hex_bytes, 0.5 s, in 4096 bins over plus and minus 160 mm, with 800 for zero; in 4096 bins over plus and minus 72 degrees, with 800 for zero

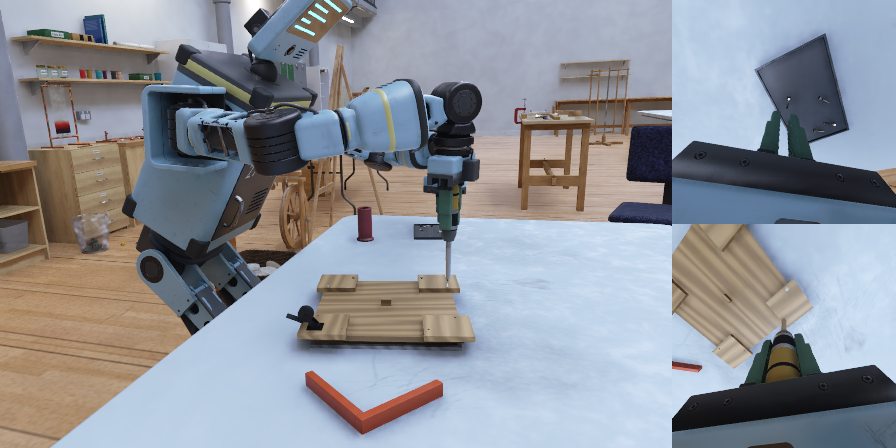R 197 224 887, -2 100 2, 55 0 84, 30. L 292 344 1386, 0 100 0, -69 0 72, 12. Base. Camera 385, -1 24 97, 100 4 0

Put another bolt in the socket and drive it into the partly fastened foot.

7FF801831800800800FED800800800800800800E40800800800
